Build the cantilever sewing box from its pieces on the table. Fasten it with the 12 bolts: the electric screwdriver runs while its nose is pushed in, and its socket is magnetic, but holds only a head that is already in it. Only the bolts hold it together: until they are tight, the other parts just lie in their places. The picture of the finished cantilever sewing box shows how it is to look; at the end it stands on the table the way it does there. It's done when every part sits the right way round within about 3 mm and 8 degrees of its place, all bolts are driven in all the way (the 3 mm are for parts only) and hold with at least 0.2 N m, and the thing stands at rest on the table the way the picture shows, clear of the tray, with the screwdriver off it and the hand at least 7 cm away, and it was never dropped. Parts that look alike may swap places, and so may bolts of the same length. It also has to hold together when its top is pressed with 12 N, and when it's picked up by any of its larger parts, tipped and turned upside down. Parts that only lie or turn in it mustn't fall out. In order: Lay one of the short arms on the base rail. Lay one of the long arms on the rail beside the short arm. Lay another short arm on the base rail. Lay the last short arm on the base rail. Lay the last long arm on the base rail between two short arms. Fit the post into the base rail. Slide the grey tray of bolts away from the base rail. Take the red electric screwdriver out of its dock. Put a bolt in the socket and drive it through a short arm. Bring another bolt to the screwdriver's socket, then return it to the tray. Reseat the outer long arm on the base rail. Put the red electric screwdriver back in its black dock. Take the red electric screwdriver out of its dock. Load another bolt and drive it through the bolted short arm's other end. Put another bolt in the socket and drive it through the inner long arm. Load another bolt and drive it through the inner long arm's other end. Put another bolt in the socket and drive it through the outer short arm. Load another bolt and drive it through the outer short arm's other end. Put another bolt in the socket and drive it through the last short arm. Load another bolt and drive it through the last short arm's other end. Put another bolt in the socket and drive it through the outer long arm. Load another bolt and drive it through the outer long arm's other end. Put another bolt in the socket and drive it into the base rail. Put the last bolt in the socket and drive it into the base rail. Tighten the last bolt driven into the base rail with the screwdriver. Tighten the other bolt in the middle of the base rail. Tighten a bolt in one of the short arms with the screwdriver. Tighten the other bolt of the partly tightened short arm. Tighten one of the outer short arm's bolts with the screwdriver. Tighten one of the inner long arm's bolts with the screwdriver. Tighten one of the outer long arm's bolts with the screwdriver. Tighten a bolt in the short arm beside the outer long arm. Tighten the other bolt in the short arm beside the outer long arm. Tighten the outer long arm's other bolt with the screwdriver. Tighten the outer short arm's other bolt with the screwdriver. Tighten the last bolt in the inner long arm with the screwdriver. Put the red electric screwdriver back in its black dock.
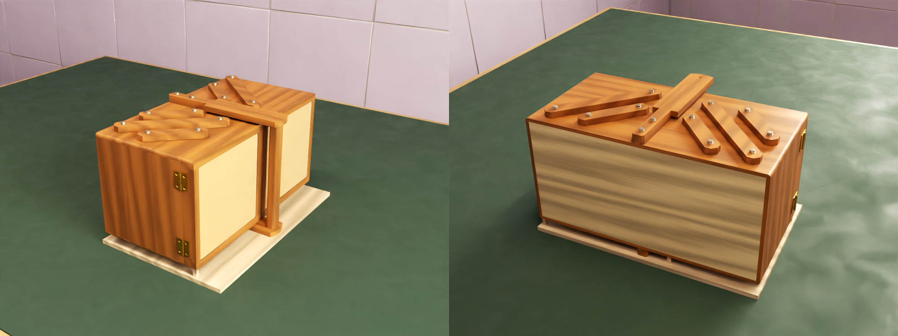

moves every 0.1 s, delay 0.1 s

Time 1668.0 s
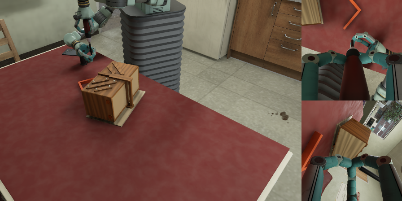C538 R409678587569519431514402486000t500492632i507503632m493504632e409652684 L409637587500600499401500484026t500523632i518491632m483491632e461576540

hold
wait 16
L501497502
hold
L501496502
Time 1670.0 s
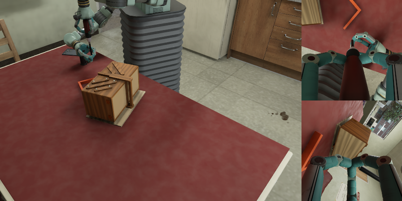C538 R409678587569519431514402486000t500492632i507503632m493504632e409652684 L409637587500600499401499484026t500523632i518491632m483491632e461576540

L501496502500498500500
L501496502500494500500
L502497502500491500500
L502497502500489500500
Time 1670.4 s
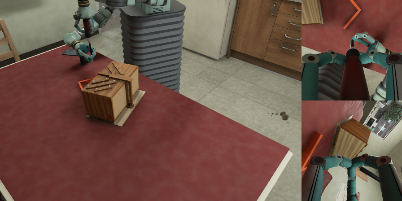C538 R409678587569519431514402487000t500492631i507503632m493504632e409652684 L409637587500600499402500482026t500523632i518491632m483492632e461576540

L501498502500491500500
hold
hold
hold
